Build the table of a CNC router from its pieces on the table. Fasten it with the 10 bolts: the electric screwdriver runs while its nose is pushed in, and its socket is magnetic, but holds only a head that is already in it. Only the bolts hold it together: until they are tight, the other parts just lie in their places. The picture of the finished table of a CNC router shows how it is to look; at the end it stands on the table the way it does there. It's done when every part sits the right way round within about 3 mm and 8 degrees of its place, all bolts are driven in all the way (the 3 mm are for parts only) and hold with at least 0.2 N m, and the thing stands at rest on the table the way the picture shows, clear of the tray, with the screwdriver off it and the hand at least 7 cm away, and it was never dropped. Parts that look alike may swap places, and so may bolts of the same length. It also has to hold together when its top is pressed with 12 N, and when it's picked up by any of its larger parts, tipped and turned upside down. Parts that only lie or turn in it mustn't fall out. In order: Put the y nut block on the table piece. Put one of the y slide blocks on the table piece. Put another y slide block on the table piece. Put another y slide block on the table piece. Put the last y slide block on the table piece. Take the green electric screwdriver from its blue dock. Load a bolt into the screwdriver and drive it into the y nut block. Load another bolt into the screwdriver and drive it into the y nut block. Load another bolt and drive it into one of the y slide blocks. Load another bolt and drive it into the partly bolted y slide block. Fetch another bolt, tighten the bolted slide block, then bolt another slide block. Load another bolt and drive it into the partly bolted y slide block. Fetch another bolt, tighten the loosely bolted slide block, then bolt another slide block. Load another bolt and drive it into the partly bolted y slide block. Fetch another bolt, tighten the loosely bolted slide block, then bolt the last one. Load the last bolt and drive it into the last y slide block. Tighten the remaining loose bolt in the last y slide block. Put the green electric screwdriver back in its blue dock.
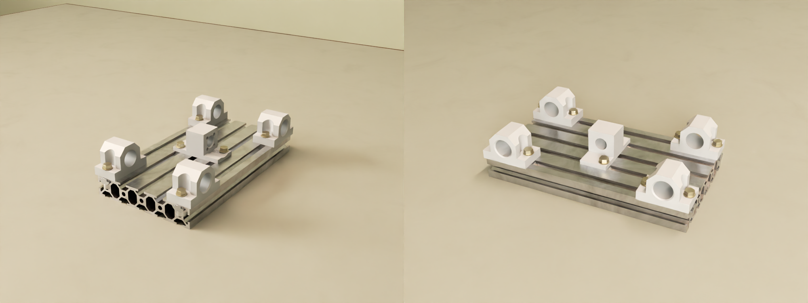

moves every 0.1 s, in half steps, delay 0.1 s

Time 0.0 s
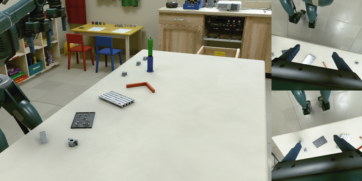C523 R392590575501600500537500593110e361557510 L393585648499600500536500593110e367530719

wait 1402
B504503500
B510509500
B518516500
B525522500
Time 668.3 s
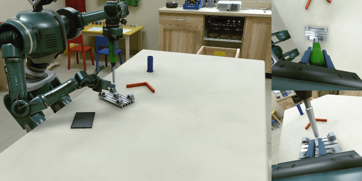C523 R469650608558547567575500434012e370648544 L471603605498600502563503422036e477560678

R514536519 L580534515
R508524512 L566538514
R504512505 L536542508
R501504502 L514540504
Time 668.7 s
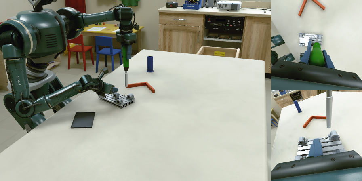C523 R472657612558548566575500434000e372650549 L487611608499600500563501422036e478566682

L503530500e501510504
L500518500
L499508498
L498504501
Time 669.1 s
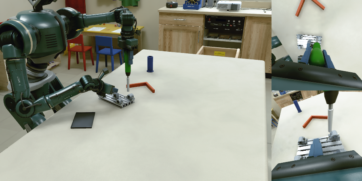C523 R472657612558548566575500434000e372650549 L487617608499600500563501422036e478569683

L500502500
L500502500
L499502498
L500502500
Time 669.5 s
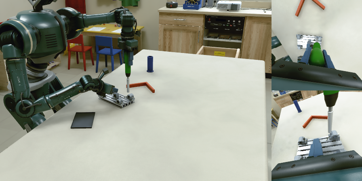C523 R472657612558548566575500434000e372650549 L487618609499600500563501422036e479569683

hold
L500500500
hold
hold
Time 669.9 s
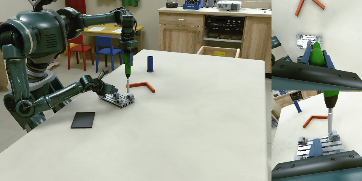C523 R472657612558548566575500434000e372650549 L487619608499600500563501422036e479570683

L500498500
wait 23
L500500500
L500502500
L500504500
L499504498
L499504498
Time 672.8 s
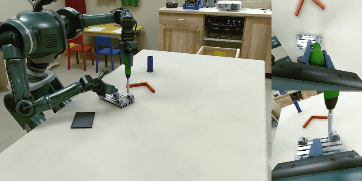C523 R472657612558548566575500434000e372650549 L487620608499600500563501422036e479570683

L500504500
L500502500
L500500500
hold
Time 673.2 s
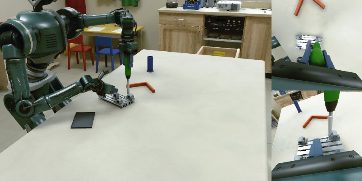C523 R472657612558548566575500434000e372650549 L488621608499600500563501422036e479571683

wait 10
L500500500
L500502500
L498504501
L498504501
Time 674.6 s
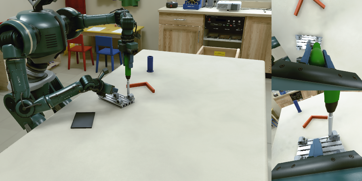C523 R472657612558548566575500434000e372650549 L488621608499600500563501422036e479571683

hold
L500502500
L500502500
L499502498
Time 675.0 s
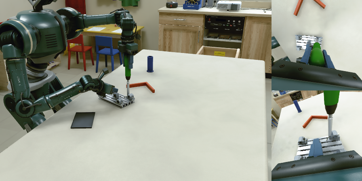C523 R472657612558548566575500434000e372650549 L487622608499600500563501422036e479571683

L499500498
hold
hold
hold
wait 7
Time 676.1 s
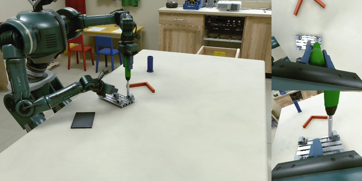C523 R472657612558548566575500434000e372650549 L487623608499600500563501422036e479572683

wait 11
L501500502
hold
hold
hold
hold
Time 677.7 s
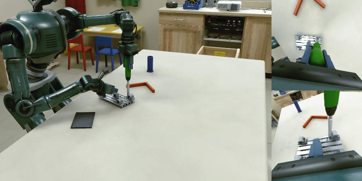C523 R472657612558548566575500434000e372650549 L487623608499600500563501422036e479572683

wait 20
L500500500
hold
hold
hold
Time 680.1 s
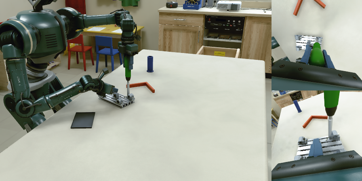C523 R472657612558548566575500434000e372650549 L488623608499600500563501422036e479572683

hold
hold
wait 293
L500492500
L499482498
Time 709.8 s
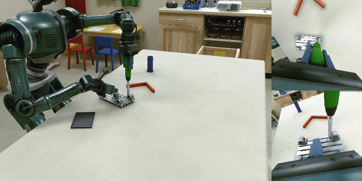C523 R472657612558548566575500434000e372650549 L488623608499600500563501422036e479572683

L499476498
R500500500500500500517 L500474500
R500486500 L498468501
R502462499497498500500 L498458501e497474500
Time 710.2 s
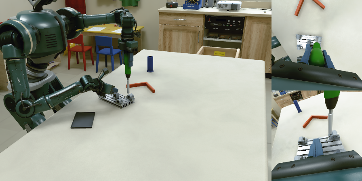C523 R472657612558548566575500434004e372650549 L487619608499600500563501422036e479570683

R502460499492490497500 L500448518
R501480502486478496500 L503442546
R504496505482470495500 L506450574
R504500505481468493500 L507464590
